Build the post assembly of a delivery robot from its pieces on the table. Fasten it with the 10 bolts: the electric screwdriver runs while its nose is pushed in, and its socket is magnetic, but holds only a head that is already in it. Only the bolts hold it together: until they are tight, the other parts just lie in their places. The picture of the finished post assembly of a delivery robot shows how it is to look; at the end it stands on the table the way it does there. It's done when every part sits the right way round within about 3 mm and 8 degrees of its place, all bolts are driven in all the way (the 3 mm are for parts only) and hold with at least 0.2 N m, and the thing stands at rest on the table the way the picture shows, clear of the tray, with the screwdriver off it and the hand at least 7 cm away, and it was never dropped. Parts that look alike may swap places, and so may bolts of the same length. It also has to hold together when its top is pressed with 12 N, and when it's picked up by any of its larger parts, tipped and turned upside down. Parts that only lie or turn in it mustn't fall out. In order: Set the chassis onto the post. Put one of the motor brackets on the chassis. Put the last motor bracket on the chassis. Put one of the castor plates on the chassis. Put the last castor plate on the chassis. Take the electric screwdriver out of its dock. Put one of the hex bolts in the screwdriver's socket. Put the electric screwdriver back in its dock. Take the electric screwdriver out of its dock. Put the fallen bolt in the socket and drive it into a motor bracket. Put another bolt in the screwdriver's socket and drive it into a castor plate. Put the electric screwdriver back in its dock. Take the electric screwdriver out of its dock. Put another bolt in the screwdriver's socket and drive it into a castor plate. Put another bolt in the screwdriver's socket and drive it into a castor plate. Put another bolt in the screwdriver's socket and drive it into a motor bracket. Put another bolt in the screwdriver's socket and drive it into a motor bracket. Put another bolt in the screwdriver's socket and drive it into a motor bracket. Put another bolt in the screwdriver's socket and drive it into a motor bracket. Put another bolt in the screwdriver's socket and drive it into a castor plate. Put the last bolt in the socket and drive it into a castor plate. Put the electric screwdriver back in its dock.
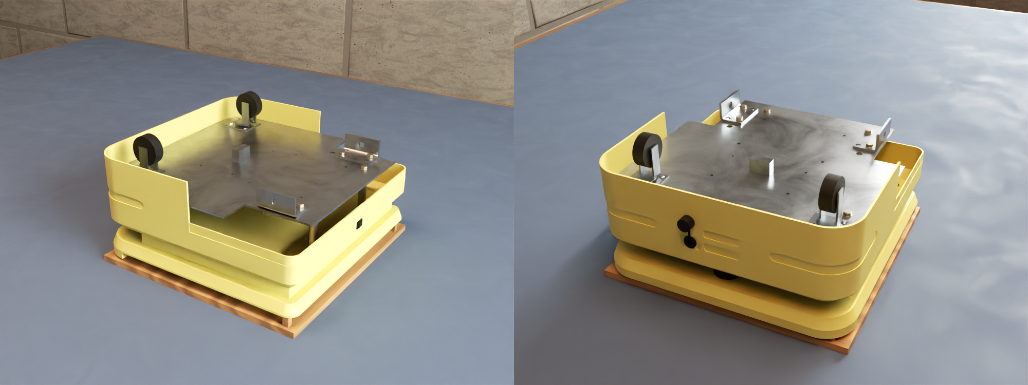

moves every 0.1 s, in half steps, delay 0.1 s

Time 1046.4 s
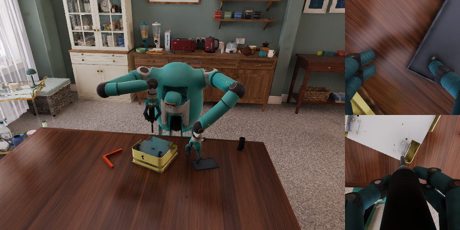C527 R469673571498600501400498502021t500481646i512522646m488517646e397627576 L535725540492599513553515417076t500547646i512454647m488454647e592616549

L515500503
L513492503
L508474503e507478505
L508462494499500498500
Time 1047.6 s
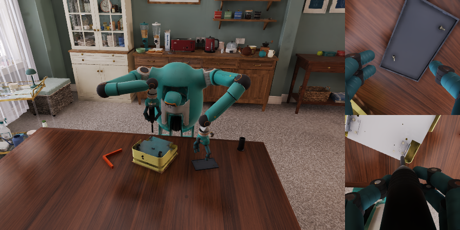C527 R469673571498600501400498502021t500481646i512522646m488517646e397627576 L547714532500600501554501416076t500547646i512454647m488454647e598606552

hold
hold
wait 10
Lt500497499i500503498m500503498
L495504503500490500500t500492492i500512487m500512487
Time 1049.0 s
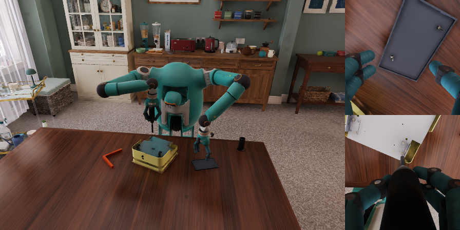C527 R469673571498600501400498502021t500481646i512522646m488517646e397627576 L547714532500600500554500416076t500547646i512454647m488454647e598606552

L487508505502478499500t500489487i500513485m500513485e486500494
L480514506503462501500t500489486i500511488m500511488
L477518507501448502500t500491491i500510494m500510494
L479518506500440500500t500494496i500510498m500510498e477510490
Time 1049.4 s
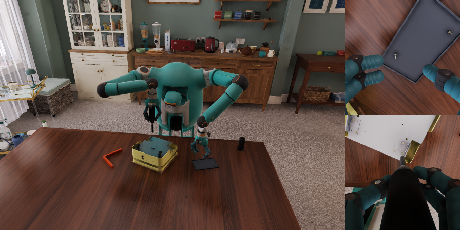C527 R469673571498600501400498502021t500481646i512522646m488517646e397627576 L543717533500600502571501430047t500534632i512470632m488470632e595607551

L482514500500438500500t500496499i500512500m500512500
L489510497500438500500t500496500i500512500m500512500
L495508496499440498500t500495500i500512500m500512500
L498506496499454498500t500489500i500506499m500506499e489500497
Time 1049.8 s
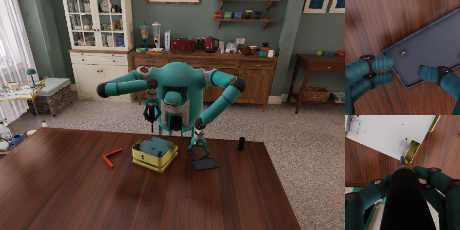C527 R469673571498600501400498502021t500481646i512522646m488517646e397627576 L540720533500600501595500469027t500527629i512483631m488483631e592609549

L500504496498470501500t500488500i500504500m500504500
L501502497498482501500t500489500i500502500m500502500
Lt500502499i500502499m500502499
Lt500500498i500505498m500505498
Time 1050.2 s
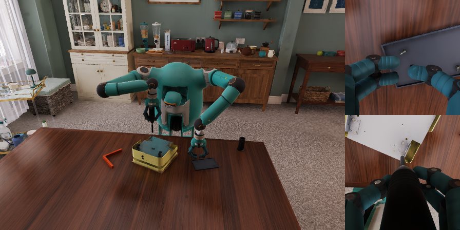C527 R469673571498600501400498502021t500481646i512522646m488517646e397627576 L540721532500600500599500490009t500515630i512489631m488489631e590609549

Lt500496496i500507497m500507497
Lt500491495i500508496m500508496
Li500505497m500505497
Lt500499504i500494503m500495503
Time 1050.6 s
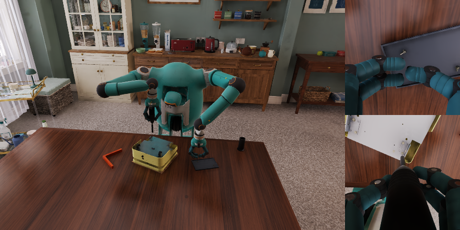C527 R469673571498600501400498502021t500481646i512522646m488517646e397627576 L540721532500600500599500489000t500511625i512496627m488496627e590609549

Lt500502505i500493504m500493504
hold
hold
hold
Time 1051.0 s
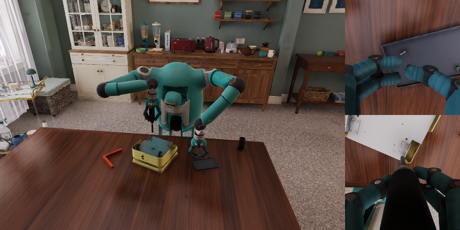C527 R469673571498600501400498502021t500481646i512522646m488517646e397627576 L540721532500600500599500489004t500512629i512490631m488490630e590609549

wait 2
L502508499498500501500
L502516499497498504500
L500528500496498506500
L497538499496498506500
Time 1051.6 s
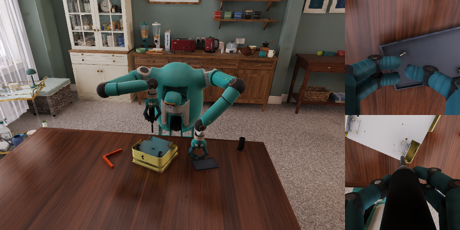C527 R469673571498600501400498502021t500481646i512522646m488517646e397627576 L540723532498600499600502490004t500512629i512490631m488490631e591610549

L497536499
L500524500
L500514500
L500510500
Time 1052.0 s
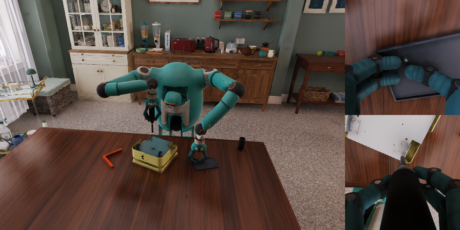C527 R469673571498600501400498502021t500481646i512522646m488517646e397627576 L540730532496600498600504491004t500512629i512490631m488490631e590616548

L500506500
hold
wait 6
L500502500
hold
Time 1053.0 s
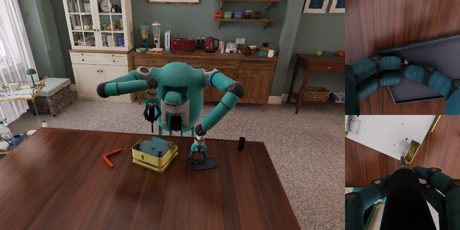C527 R469673571498600501400498502021t500481646i512522646m488517646e397627576 L540731532496600498600504491004t500512629i512490631m488490631e590617548

hold
L500502500
hold
L500502500
Lt500497500i500502500m500502500
Lt500495500i500505500m500505500
Lt500495500
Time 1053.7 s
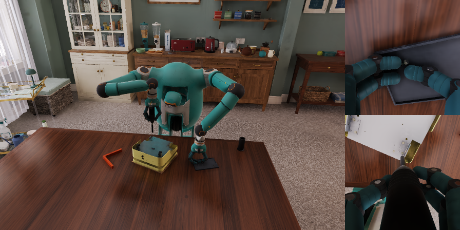C527 R469673571498600501400498502021t500481646i512522646m488517646e397627576 L540731532496600498600504491002t500510629i512491631m488491631e590617548

L501502502t500501500i500501500m500501500
Lt500498499i500501499m500502499
Li500501499
hold
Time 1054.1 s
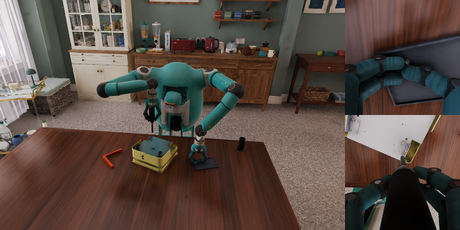C527 R469673571498600501400498502021t500481646i512522646m488517646e397627576 L540731532496600498600504491000t500507628i512494630m488494630e590617548

hold
Li500501500
L499502498
hold
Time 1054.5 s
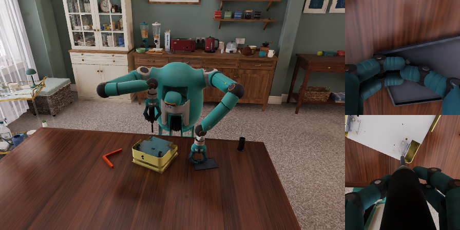C527 R469673571498600501400498502021t500481646i512522646m488517646e397627576 L540732532496600498600504491000t500506628i512495629m488495630e590617548

hold
hold
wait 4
Le584598531
L500500500t500499499i500501500m500501499
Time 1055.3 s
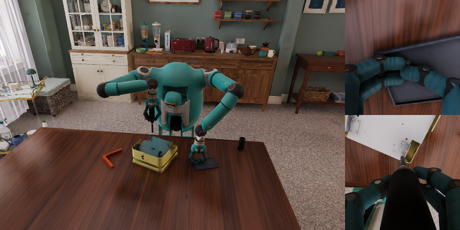C527 R469673571498600501400498502021t500481646i512522646m488517646e397627576 L540732532496600498600504491000t500506628i512495629m488495630e590617548

L512498496
L505492497
L498484501
L500478500
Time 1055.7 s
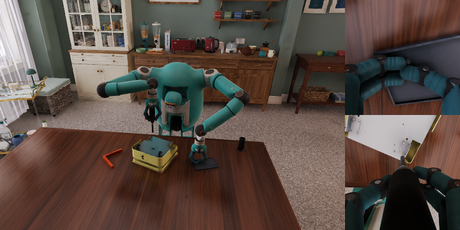C527 R469673571498600501400498502021t500481646i512522646m488517646e397627576 L540731532496600498599504491000t500506628i512496629m488495629e601629552

L502472499m500501500
L500472500
L500478500
L500486500
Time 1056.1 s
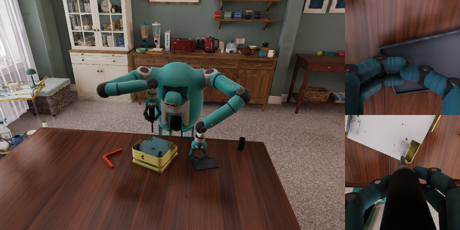C527 R469673571498600501400498502021t500481646i512522646m488517646e397627576 L540725532496600497600504491000t500506628i512496629m488495630e602626552

hold
hold
hold
hold
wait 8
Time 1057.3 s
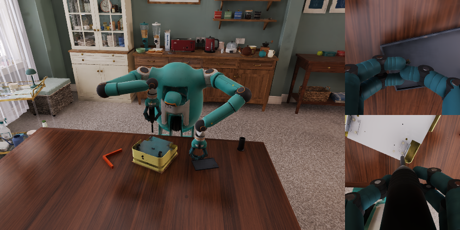C527 R469673571498600501400498502021t500481646i512522646m488517646e397627576 L540724532496600498600504491000t500506628i512496629m488496630e602625552

hold
L505500497
L512502492501500497500
L516510487504500494500
L518522486504500494500
L513526491503500496500
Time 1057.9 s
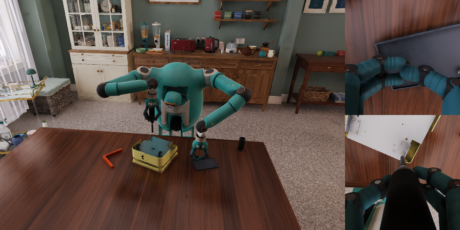C527 R469673571498600501400498502021t500481646i512522646m488517646e397627576 L542724530498600499600502491000t500506628i512496629m488496630e602625552

L505524497
L500520500
L500514500
hold
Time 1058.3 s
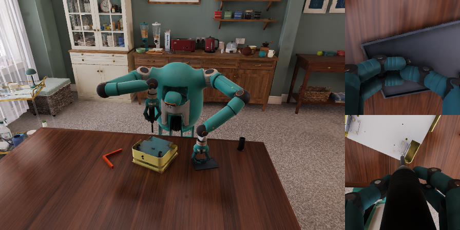C527 R469673571498600501400498502021t500481646i512522646m488517646e397627576 L544730529500600500600500491000t500506628i512496629m488496630e601629552

hold
L500500500
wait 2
Lt500499500
Lt500499500m500501500
Lt500502500i500499500m500499500
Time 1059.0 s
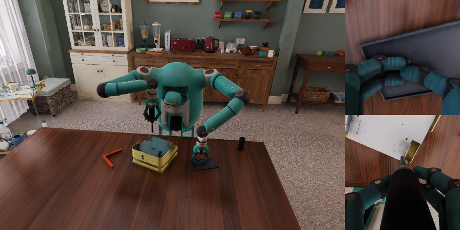C527 R469673571498600501400498502021t500481646i512522646m488517646e397627576 L544731529500600500600500491000t500506628i512496629m488496630e601629552

Lt500503500i500497500m500497500
Lt500505500i500495500m500495500
Lt500506500i500493500m500493500
Lt500505501i500494501m500494501
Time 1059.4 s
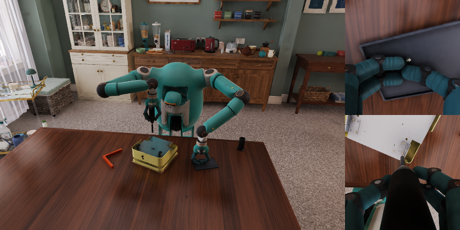C527 R469673571498600501400498502021t500481646i512522646m488517646e397627576 L544731529500600500600500491000t500509628i512493630m488493630e601629552

hold
hold
hold
Lt500501500
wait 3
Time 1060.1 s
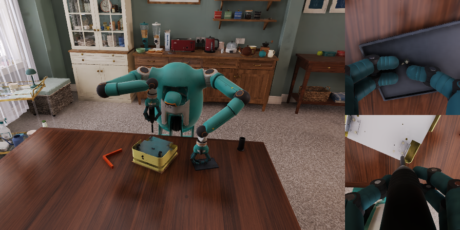C527 R469673571498600501400498502021t500481646i512522646m488517646e397627576 L544731529500600500600500491010t500514629i512487630m488487631e601629552

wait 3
L500498500t500499500m500501500
L500490500t500497499i500502499m500503499
L500478500t500493496i500505497m500506497e499480498
L501464502t500491495i500508496m500508496
L499456503m500506497
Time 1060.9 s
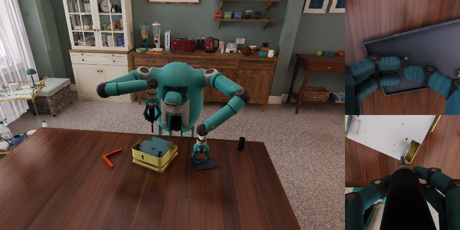C527 R469673571498600501400498502021t500481646i512522646m488517646e397627576 L544727529500600500600500491001t500509627i512490629m488491629e601627552

L498464501t500504504i500498503m500497503
L500478500t500506505
L500490500
hold
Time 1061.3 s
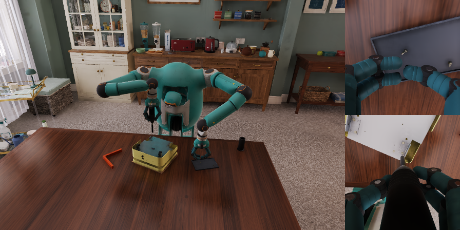C527 R469673571498600501400498502021t500481646i512522646m488517646e397627576 L544720529500600500600500491002t500510629i512491630m488491630e603622552

Lm500499500
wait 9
L500502500
L500510500500494500500
L502520499500486500500
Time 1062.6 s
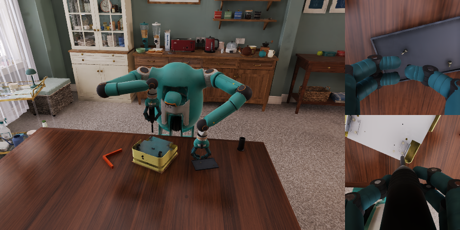C527 R469673571498600501400498502021t500481646i512522646m488517646e397627576 L544721529500600500600500491004t500511630i512490631m488490631e603622552

L502530499500484500500
L500538500500486500500
L500534500
L502524499
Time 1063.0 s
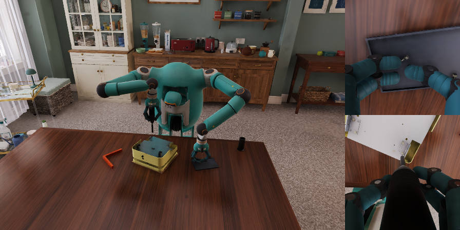C527 R469673571498600501400498502021t500481646i512522646m488517646e397627576 L544728529500600500600500502004t500511630i512490631m488490631e602627552

L502514499
L500508500
L500504500
L500502500
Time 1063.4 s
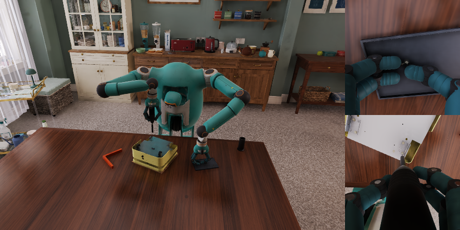C527 R469673571498600501400498502021t500481646i512522646m488517646e397627576 L544731529500600500600500502004t500511630i512490631m488490631e601629552

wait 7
L502502499
hold
hold
hold
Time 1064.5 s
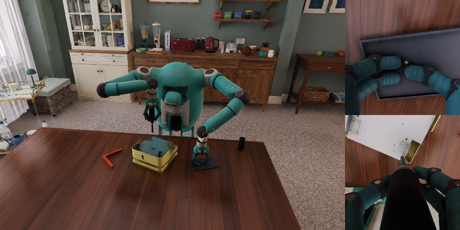C527 R469673571498600501400498502021t500481646i512522646m488517646e397627576 L545731529500600500600500502004t500511630i512490631m488490631e601629552

hold
Lt500499500i500501500m500501500
Lt500495500i500505500m500505500
L500502500
Lt500495500i500505500m500505500
Lt500499499i500501499m500501499
Lt500498499i500502499m500502499
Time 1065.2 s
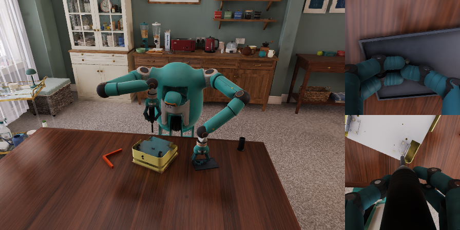C527 R469673571498600501400498502021t500481646i512522646m488517646e397627576 L544731529500600500600500502000t500506630i512495631m488495631e601630552

Li500502499m500502499
Lt500498499
hold
hold
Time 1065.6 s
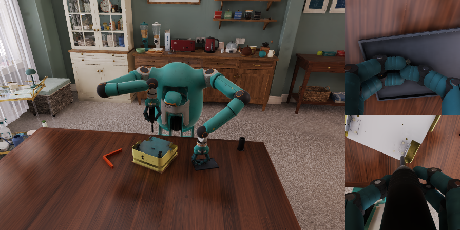C527 R469673571498600501400498502021t500481646i512522646m488517646e397627576 L545731529500600500600500502000t500506629i512496630m488496630e601630552

hold
L500502500
hold
hold
hold
